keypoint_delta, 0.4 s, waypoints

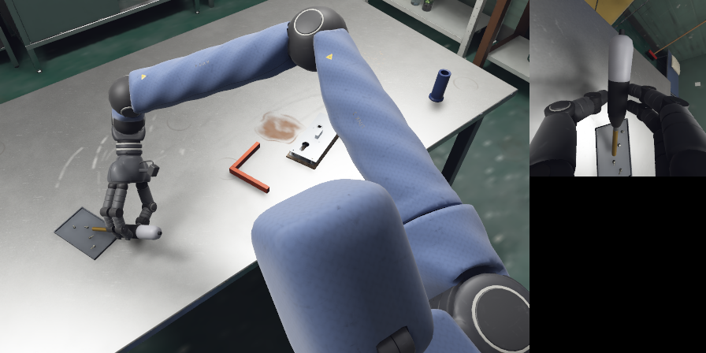R -320 924 630, 1 68 -73, -53 -62 -58, 26, tips 0 -25 176, 15 23 177, -15 23 177. Base. Camera 997, 0 76 65, 100 0 0

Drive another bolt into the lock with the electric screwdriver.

R488507507492491492508509508t500527489i500477491m500477491 B500500500
